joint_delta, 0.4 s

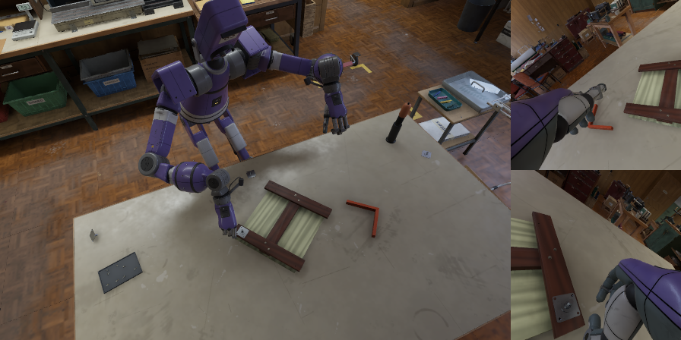R joints 69 48 -42 101 27 -82 60, 578 -292 67, 0 -1 -100, 91 -42 0, 11, tips 17 29 106, 18 65 107, 6 43 74, -10 40 66. L joints 97 47 -38 105 66 -94 22, 561 210 294, 0 0 -100, -94 34 1, 0, tips 65 -96 80, 23 -81 105, 5 -84 111, -13 -79 106. Torso joints 381. Base. Camera 1083 -491 1119, -51 33 -79, 60 80 -5

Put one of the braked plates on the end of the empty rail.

R509513504527535508453501t500500500i500500500m500500500r500500499 Lt500500500i500501499m500500500r499500500 B500500500
